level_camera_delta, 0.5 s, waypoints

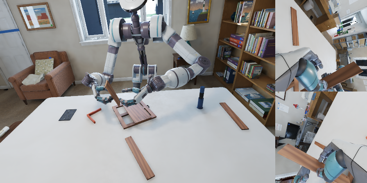R -237 528 928, 97 4 -22, -20 57 -80, 24, tips 21 39 152, 30 81 153, 6 86 154. L -145 521 890, -96 0 28, 23 -57 79, 45, tips 21 -25 153, 30 -91 155, 6 -91 154. Base. Camera 760, -4 49 87, 100 9 0

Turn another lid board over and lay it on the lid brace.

R529494481499507496485t503525491i499485495m500490497 L500500500500500500501t500501500i500500500m500500500 B500500500
